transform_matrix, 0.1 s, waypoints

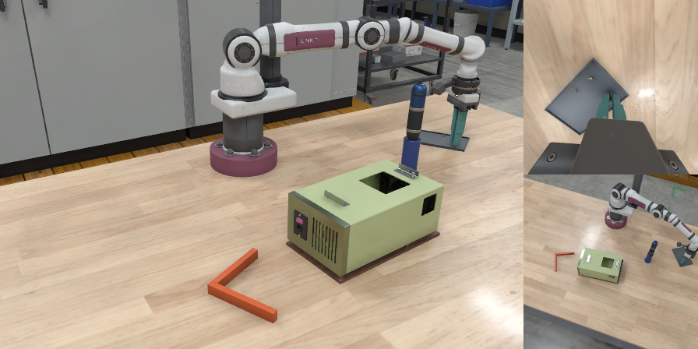R 195 542 21, 0 -1 -100, 96 -26 0, 6. Camera 1120 -579 583, -78 44 -44, 49 87 0
matrix: 0.263 0.965 -0.003 0.195 0.965 -0.263 -0.005 0.542 -0.006 -0.001 -1.000 0.021; gripper: 0.006

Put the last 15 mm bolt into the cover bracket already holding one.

matrix: 0.219 0.976 -0.003 0.189 0.976 -0.219 -0.006 0.541 -0.007 -0.002 -1.000 0.027; gripper: 0.000
